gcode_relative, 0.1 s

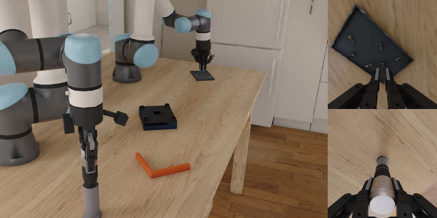R 443 -597 167, 0 -1 -100, 64 -77 1, 37. L 391 661 43, 4 6 -100, -95 30 -2, 10. Camera 890 -1311 658, -31 86 -39, 94 35 2

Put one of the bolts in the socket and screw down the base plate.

T1 G91 G1 X0.0 Y0.0 Z0.0 A0.0 B0.0 C0.0 S27.6
T2 G91 G1 X-0.7 Y0.1 Z-2.1 A0.0 B0.0 C0.2 S10.0
